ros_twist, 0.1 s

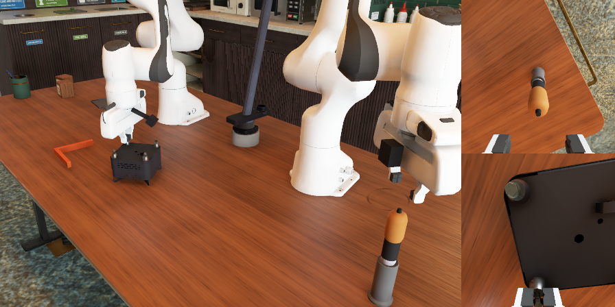R 421 -92 865, -1 0 -100, 87 49 0, 9. L 332 728 1018, 0 0 -100, 53 85 0, 54. Camera 975 980 1368, -61 -66 -43, -74 67 1

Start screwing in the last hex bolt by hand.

right_twist: {linear: {x: -0.001, y: 0.000, z: 0.000}, angular: {x: 0.00, y: -0.07, z: -0.75}}
right_gripper: {position: 0.016}
left_twist: {linear: {x: 0.000, y: 0.000, z: 0.000}, angular: {x: 0.00, y: 0.00, z: 0.00}}
left_gripper: {position: 0.054}
